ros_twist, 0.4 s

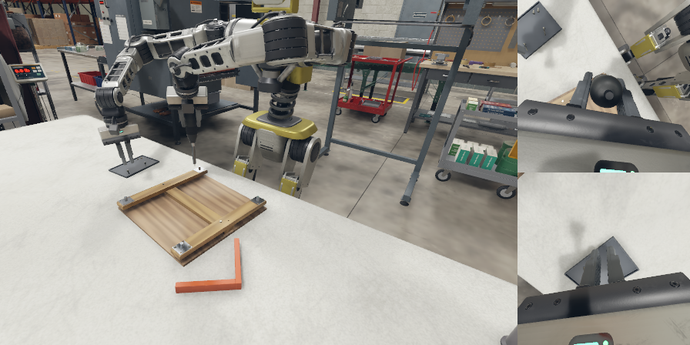R 438 -297 62, -3 7 -100, 94 -35 -5, 12. L 303 -120 200, -31 -31 -90, -71 71 0, 36. Base. Camera 857 522 481, -73 -49 -48, -58 82 4

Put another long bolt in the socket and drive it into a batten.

right_twist: {linear: {x: -0.005, y: -0.035, z: -0.062}, angular: {x: -0.15, y: -0.08, z: 0.47}}
right_gripper: {position: 0.012}
left_twist: {linear: {x: 0.000, y: 0.000, z: 0.000}, angular: {x: 0.00, y: 0.00, z: 0.00}}
left_gripper: {position: 0.026}
cmd_vel: {linear: {x: 0.000, y: 0.000}, angular: {z: 0.000}}
